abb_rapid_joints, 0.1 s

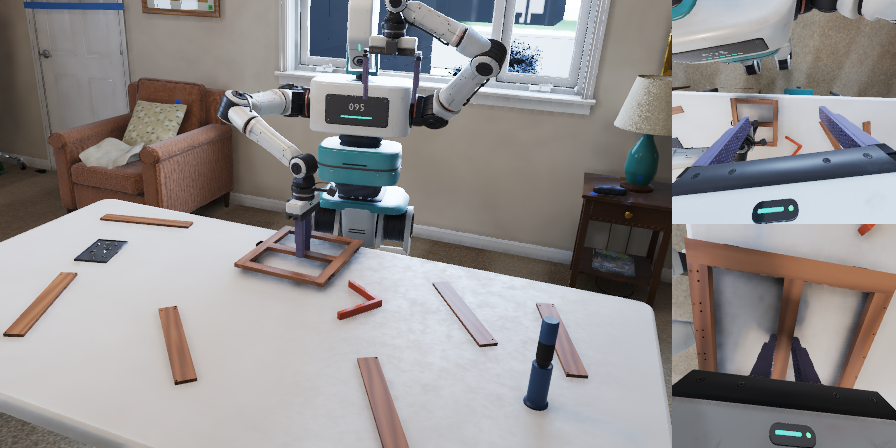R joints 97 20 -116 91 -83 66 -12, 468 -84 31, 0 0 -100, 98 -18 0, 28. L joints 134 31 -75 99 -42 115 -95, 281 118 462, 0 -1 -100, 0 100 -1, 128. Torso joints 320. Base. Camera 2025 334 767, -91 -19 -37, -21 98 3
T_ROB_R: MoveAbsJ [96.7,20.1,-116.4,90.7,-83.2,66.0,-11.7], vmax, fine, tool0;
T_ROB_R: g_MoveTo 27.9;
T_ROB_L: MoveAbsJ [134.0,30.8,-75.2,99.3,-41.9,114.9,-94.7], vmax, fine, tool0;
T_ROB_L: g_MoveTo 128.0;
Set_torso [320.0];
Set_base [0.0,0.0,0.0];

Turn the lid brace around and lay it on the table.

T_ROB_R: MoveAbsJ [95.0,19.5,-117.0,89.6,-84.3,64.9,-11.8], vmax, fine, tool0;
T_ROB_R: g_MoveTo 14.0;
T_ROB_L: MoveAbsJ [134.0,30.8,-75.2,99.4,-41.9,114.9,-94.6], vmax, fine, tool0;
Set_base [0.0,-0.1,0.0];
